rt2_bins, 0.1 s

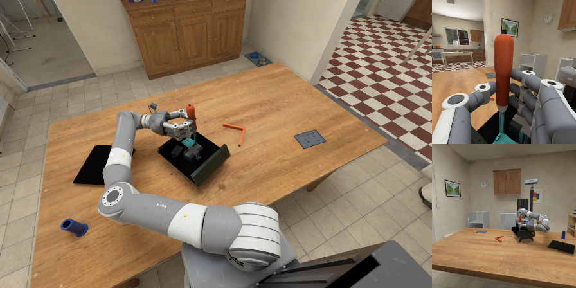R 556 -7 216, -49 -87 2, -87 49 -3, 23, tips 0 -26 175, 30 19 178, 0 20 178, -30 21 178. Base. Camera 8 125 774, 56 -26 -79, -42 -91 0

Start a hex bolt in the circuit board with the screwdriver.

0 128 128 128 128 128 128 242 128 128 128 128 128 128 128 128 128 128 128 128 128 128 128
